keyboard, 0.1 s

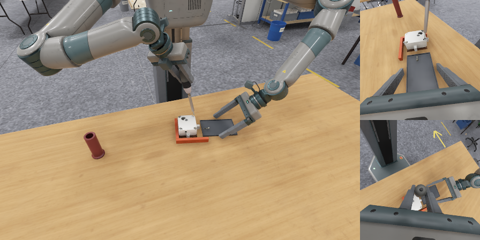R 25 375 625, 44 83 34, 86 -28 -42, 32. L 174 570 571, -72 69 -4, -6 0 100, 112. Base. Camera 589, 0 69 73, 100 0 0

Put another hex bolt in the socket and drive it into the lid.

R> x10 L> x40
